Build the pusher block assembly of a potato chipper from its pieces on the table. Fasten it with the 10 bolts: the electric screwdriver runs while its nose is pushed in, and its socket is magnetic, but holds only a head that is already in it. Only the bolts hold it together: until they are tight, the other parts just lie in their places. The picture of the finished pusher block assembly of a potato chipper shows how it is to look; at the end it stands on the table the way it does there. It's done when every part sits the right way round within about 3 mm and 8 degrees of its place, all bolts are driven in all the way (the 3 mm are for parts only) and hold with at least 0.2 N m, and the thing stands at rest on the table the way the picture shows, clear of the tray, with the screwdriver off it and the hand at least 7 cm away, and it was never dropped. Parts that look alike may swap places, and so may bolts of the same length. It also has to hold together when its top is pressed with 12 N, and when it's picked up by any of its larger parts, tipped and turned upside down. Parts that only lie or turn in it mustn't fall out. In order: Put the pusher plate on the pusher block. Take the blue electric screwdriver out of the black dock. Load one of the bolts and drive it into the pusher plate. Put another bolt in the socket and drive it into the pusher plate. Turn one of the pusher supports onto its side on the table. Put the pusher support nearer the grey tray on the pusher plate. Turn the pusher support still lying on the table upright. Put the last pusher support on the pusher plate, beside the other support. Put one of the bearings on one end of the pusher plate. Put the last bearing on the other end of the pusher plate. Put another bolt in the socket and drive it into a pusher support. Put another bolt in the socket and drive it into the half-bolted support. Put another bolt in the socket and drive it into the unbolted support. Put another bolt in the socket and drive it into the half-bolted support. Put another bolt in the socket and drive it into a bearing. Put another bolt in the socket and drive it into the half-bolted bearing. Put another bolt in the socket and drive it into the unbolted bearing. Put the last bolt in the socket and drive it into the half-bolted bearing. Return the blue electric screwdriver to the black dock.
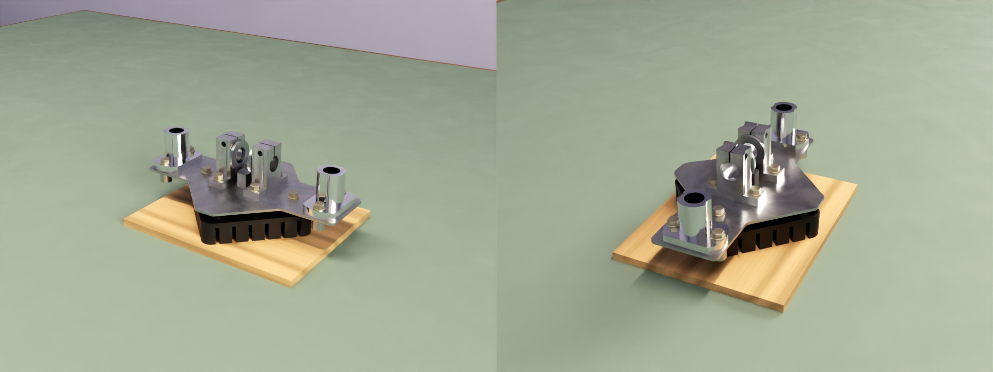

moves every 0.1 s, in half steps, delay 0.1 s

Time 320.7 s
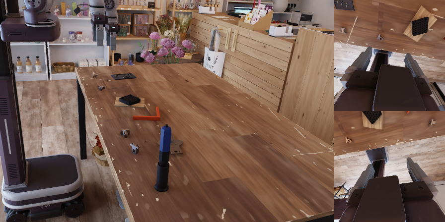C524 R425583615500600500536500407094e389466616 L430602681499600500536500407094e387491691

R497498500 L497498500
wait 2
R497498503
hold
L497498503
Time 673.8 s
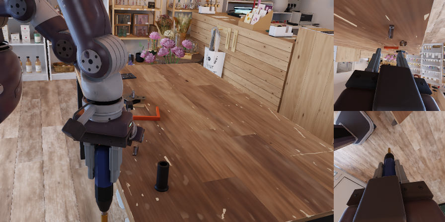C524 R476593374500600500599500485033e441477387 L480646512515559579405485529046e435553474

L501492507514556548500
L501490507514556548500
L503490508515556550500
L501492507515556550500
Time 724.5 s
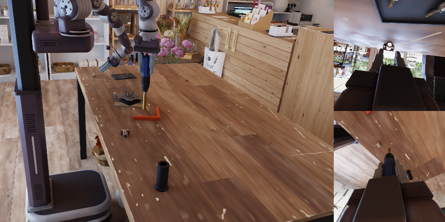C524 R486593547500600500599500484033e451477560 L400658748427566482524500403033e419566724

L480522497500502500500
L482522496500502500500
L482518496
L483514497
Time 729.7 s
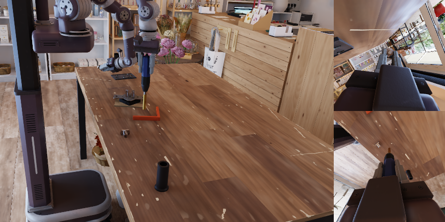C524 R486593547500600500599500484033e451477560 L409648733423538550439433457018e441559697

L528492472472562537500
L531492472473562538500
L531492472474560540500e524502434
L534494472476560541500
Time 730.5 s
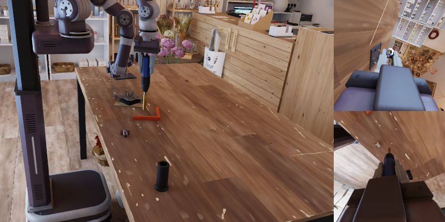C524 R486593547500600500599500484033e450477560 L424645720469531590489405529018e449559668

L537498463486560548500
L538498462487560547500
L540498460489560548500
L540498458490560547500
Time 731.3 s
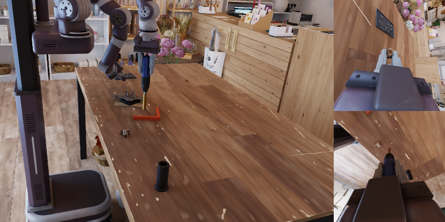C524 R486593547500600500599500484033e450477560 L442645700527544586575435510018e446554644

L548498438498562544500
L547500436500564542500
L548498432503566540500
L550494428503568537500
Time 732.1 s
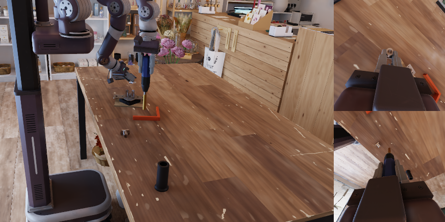C524 R486593547500600500599500484033e450477560 L463644670563565542566484426018e446541638

L554490421513574513500
L554492421514574509500
L547500431513564504500
L537510446510550499500
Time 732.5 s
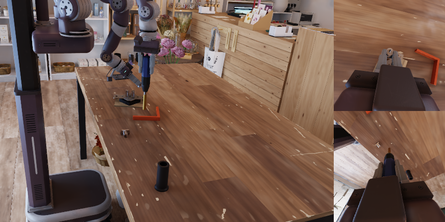C524 R486593547500600500599500484033e451477560 L474643654572568514521497402018e449537640

L526522466506532497500
L513530484501516499500
L507526496500506500500
L503518500
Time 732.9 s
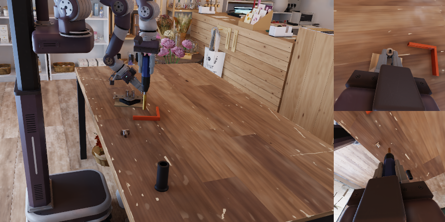C524 R486593547500600500599500484033e451477560 L478649648574568504505500400018e449543642

L499508501
hold
hold
L499498501
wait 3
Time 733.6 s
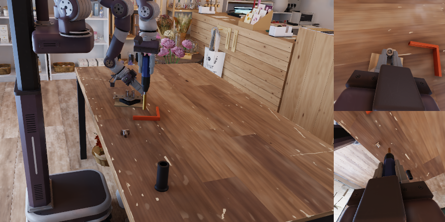C524 R486593547500600500599500484033e451477560 L478650648573568504505500400018e449544642

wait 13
L499500501500502497500
L499506501
L499510501500502497500
L497512500
L497512500499502499500
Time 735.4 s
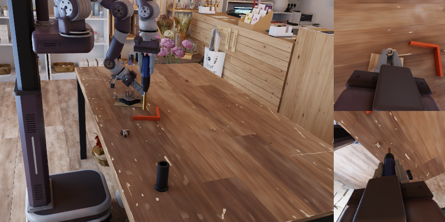C524 R486593547500600500599500484033e451477560 L479652648575566503504500400018e449547642

L496510501499502499500
L496506501
L497504500
hold
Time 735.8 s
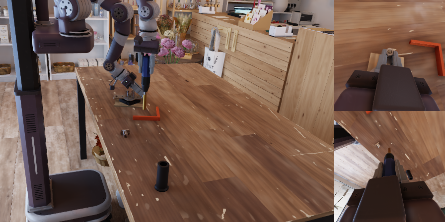C524 R486593547500600500599500484033e451477560 L479654648575566502503500400018e449549642

L496504501
hold
hold
hold
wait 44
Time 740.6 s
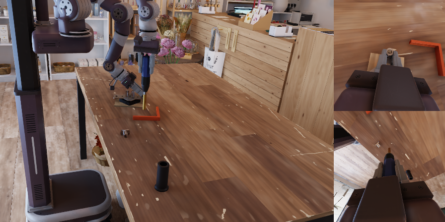C524 R486593547500600500599500484033e451477560 L479654648576565503503500400018e449549643

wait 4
L494504500
L493504501
hold
L492504503
L490502501499500504500
hold
L493500501500500503500
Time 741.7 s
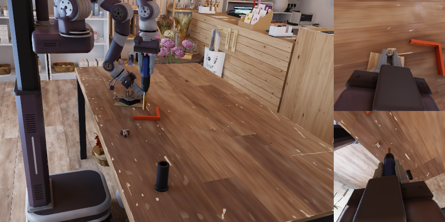C524 R486593547500600500599500484033e451477560 L478654648575566502503500400018e449549643

L492500500
L490500501
L490500501
L489502500501498504500
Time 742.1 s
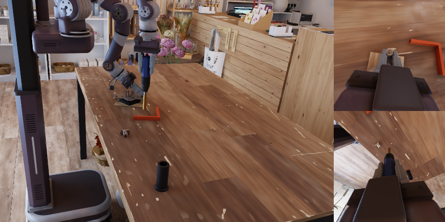C524 R486593547500600500599500484033e451477560 L478654648575566502503500400018e449549642

hold
hold
L489502503
hold
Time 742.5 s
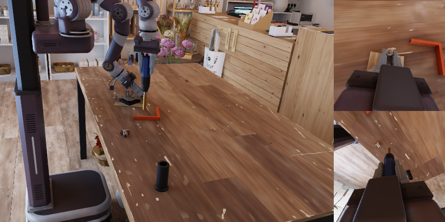C524 R486593547500600500599500484033e451477560 L478654648575566503504501400018e448549641

L489502503500500506500
L487502501
hold
hold
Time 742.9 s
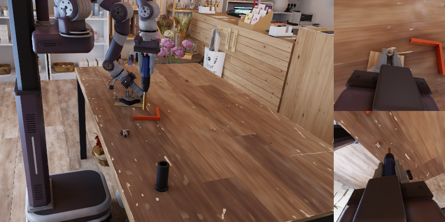C524 R486593547500600500599500484033e451477560 L477654648574567503503501400018e448548641

L487502501
hold
L487502501
hold
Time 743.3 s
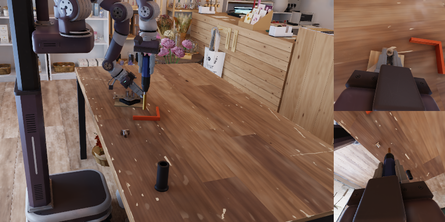C524 R486593547500600500599500484033e451477560 L477654648574567503504501400018e448548641

L490504501500500506500
hold
hold
hold
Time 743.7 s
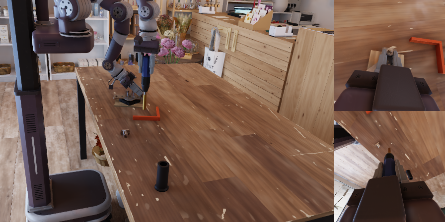C524 R486593547500600500599500484033e451477560 L476654648573568503503501400018e448548641

L492504500
hold
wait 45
L493502501499500501500
L493502501500500500500
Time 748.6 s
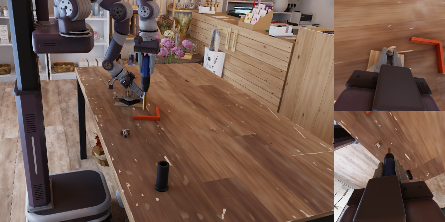C524 R486593547500600500599500484033e451477560 L476654648573568503504501400018e448548641

hold
L493504501500500500500
L493504501500500497500
hold
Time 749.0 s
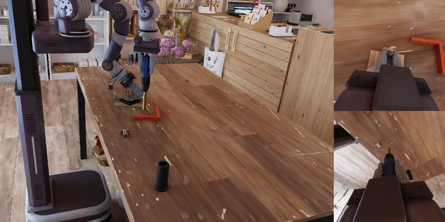C524 R486593547500600500599500484033e451477560 L476654648574567504504501400018e448549640

L493504501500500497500
hold
L493504504500500497500
L493504504501500496500
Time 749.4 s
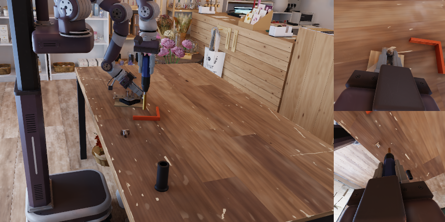C524 R486593547500600500599500484033e451477560 L476654648576565504503501400018e448549640

L493506504
L493506504500500497500
L493506504500500497500
L492506506500500497500
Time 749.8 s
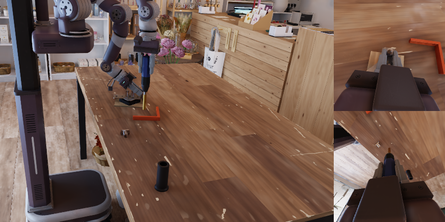C524 R486593547500600500599500484033e451477560 L477654648577563504503502400018e447551640

L490508504500500497500
L490508504500500497500
L490508504500500497500
hold
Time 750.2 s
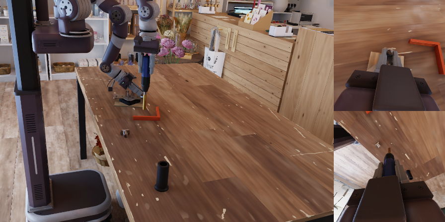C524 R486593547500600500599500484033e451477560 L477653648579561504503502400018e447552639

L492510506
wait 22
L492508506
L493506507
L493500507
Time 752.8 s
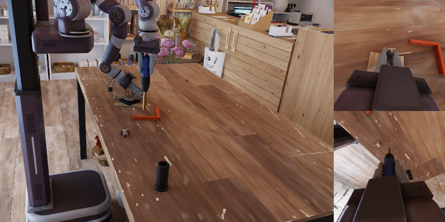C524 R486593546500600500599500484033e451477560 L477653648579561504503502400018e447552639

L496494507
L499488504
L503484500
L501486499
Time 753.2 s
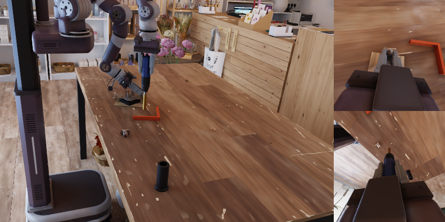C524 R486593547500600500599500484033e451477560 L477652648579562504504502400018e447550640

L500490500
hold
hold
hold
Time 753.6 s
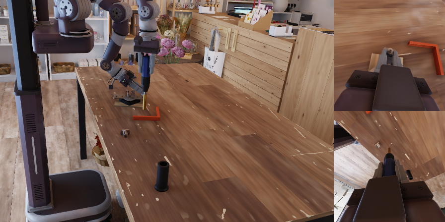C524 R486593547500600500599500484033e451477560 L477650648579561504504502400018e447549640

hold
L497498500
hold
hold
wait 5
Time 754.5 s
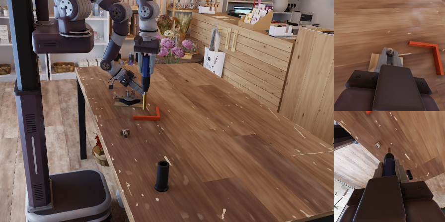C524 R486593547500600500599500484033e451477560 L477650648579561504504502400018e447549640

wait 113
L499498501501500501500
L497498503500498503500
L500500503497498508500
L501500501499500513500
L501502501499500516500
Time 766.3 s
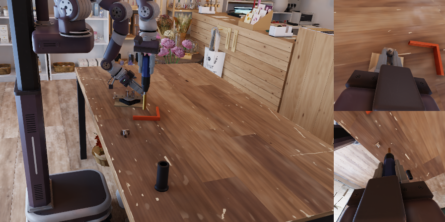C524 R486593547500600500599500484033e451477560 L477651648576565505504502400018e448546641

L500502500497498517500
L499502501496496518500
L500500503497498520500
L500500500497498517500
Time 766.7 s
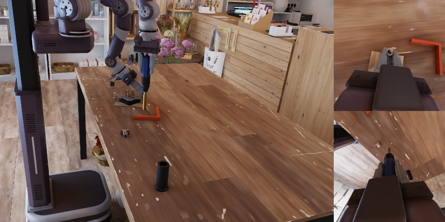C524 R486593547500600500599500484033e451477560 L478652648567574504506500400018e450540643

L500500500497498514500
L499502501497498511500
L497500503499498507500
L497498500500500503500
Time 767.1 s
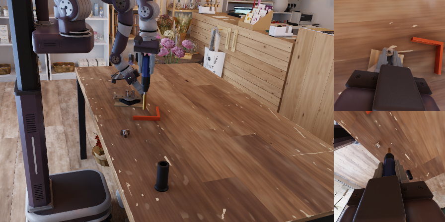C524 R486593547500600500599500484033e451477560 L478652648559581504507499400018e451537644

L497498500
L499498501500500500500
hold
hold
hold
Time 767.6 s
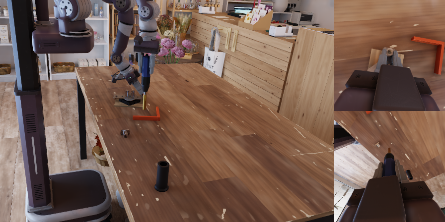C524 R486593547500600500599500484032e451477560 L478652648558581504507500400018e451537644

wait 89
L497498500
hold
L496500501
L496502501
L496502501
L496502501
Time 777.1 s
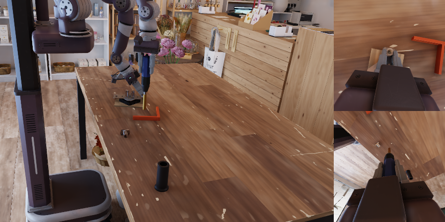C524 R486593547500600500599500484032e451477560 L478653648558581504507500400018e451537644

L496502501
L497504500
hold
L496502501
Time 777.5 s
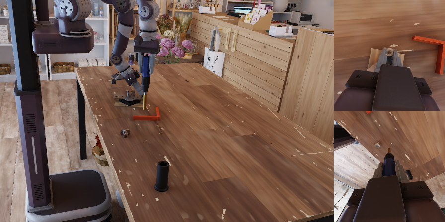C524 R486593547500600500599500484032e451477560 L478654648558581504507500400018e451538644

hold
hold
hold
hold
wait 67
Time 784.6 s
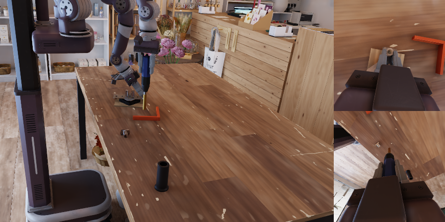C524 R486593547500600500599500484032e451477560 L478654648559581504507500400018e451539644

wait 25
L497500503500500503515
L497500503500500503511
L497500503500500500500
hold
hold
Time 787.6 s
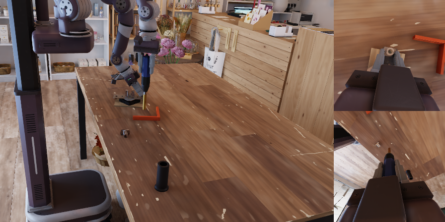C524 R486593547500600500599500484032e451477560 L477655648558582504507500400029e451539644

L499496499
hold
hold
L496494501
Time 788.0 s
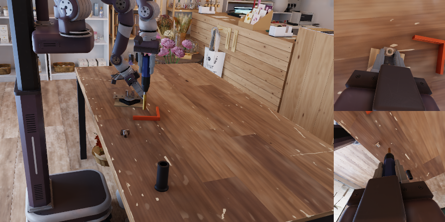C524 R486593547500600500599500484032e451477560 L478654648558582504507500400029e451539644

L493488501
L490478501
L486464500
L484450501
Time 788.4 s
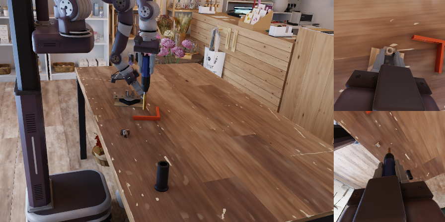C524 R486593547500600500599500484032e451477560 L476651648558581504507500400029e450534643

L483440503
L484440501
L490452499
L496470499
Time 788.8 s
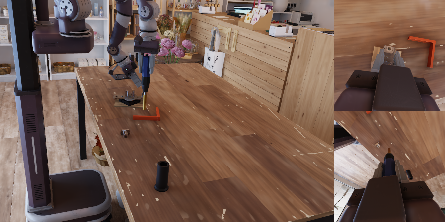C524 R486593547500600500599500484032e451477560 L473639648558582504507500400029e448523643

L499486501
hold
hold
hold
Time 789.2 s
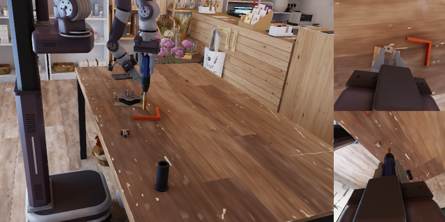C524 R486593547500600500599500484032e451477560 L473637648558581504507500400029e448521643

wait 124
B499498500
B498493500
B495486500
B492479500
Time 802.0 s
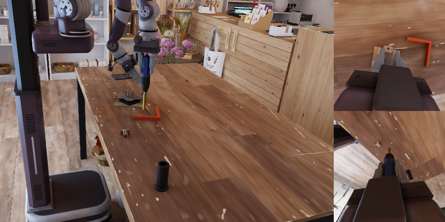C524 R486593545500600500599500484032e451477557 L473637647558581504507499400029e448521640

B489472500
B487465501
B485459501
B483454500
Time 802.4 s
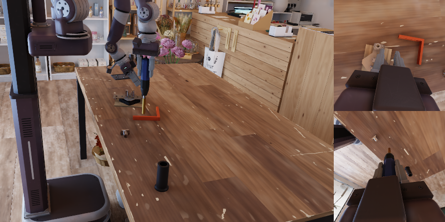C524 R486593531500600500599500484032e451477542 L473637633558581504507500400029e448521625

B481449500
B479444501
B477440501
B476436501
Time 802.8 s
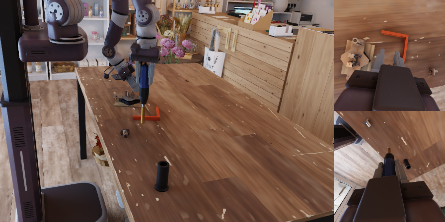C524 R486593508500600500599500484032e451477517 L474637609558582504507499400029e448521600

B476435500
B475432500
B474432501
B474431501
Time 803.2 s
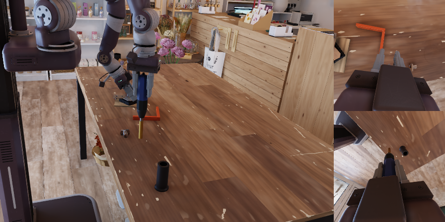C524 R487593477500600500599500484032e452477487 L474637579558581504507500400029e449521570

B475432501
B475432501
B475435501
B476437500
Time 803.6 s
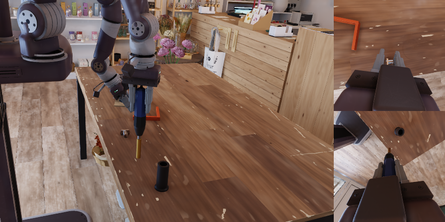C524 R487593447500600500599500485032e452477457 L474637548558581504508500400029e449521540

B477440500
B480445500
L497498503 B481449501
B483454501
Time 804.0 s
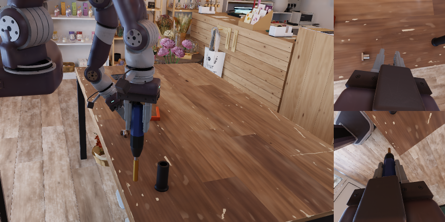C524 R488593420500600500599500485032e452477431 L474637521558581504508500400029e449521514

B485461500
B488467500
B490473500
B492480500
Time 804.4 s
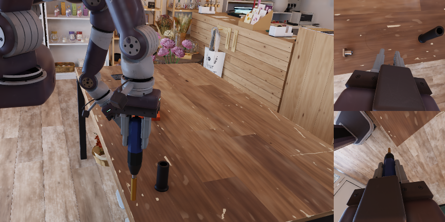C524 R488593403500600500599500485032e453477416 L474636504558581504508500400029e449521499

B495487500
B498493501
hold
hold
